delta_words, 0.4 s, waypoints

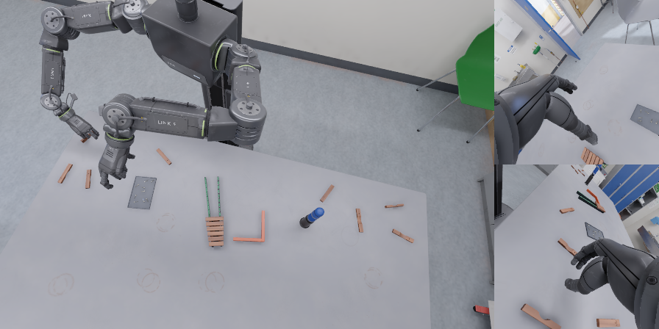R -649 1053 596, 0 100 0, 83 0 -56, 27, tips 12 20 104, 20 59 105, 5 59 105, -8 33 55, -18 33 50. L -323 692 276, 0 100 0, 50 0 87, 81, tips 13 11 103, 20 -89 104, 5 -89 105, -8 -34 55, -18 -33 50. Base. Camera 1137, 5 92 40, 100 -5 0

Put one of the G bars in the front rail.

R right 1 near 1 tipaway 0t500500500i500500500m500500500r500500500l500500500 L right 1 near 1 tipaway 0t500500500i500500500m500500500r500500500l500500500 B496454479
